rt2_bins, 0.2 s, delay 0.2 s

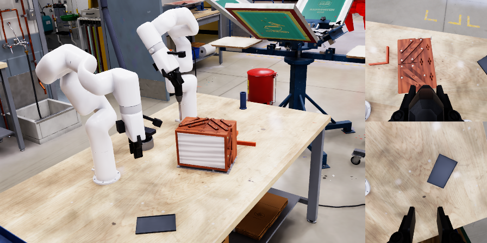R 399 -450 290, 0 0 -100, 88 -47 0, 34. L 284 -40 416, 53 8 -84, 16 -99 1, 32. Camera 1299 -1315 907, -57 73 -39, 80 59 -7

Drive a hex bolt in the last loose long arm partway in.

0 128 128 128 128 128 128 156 128 128 124 128 128 128 255
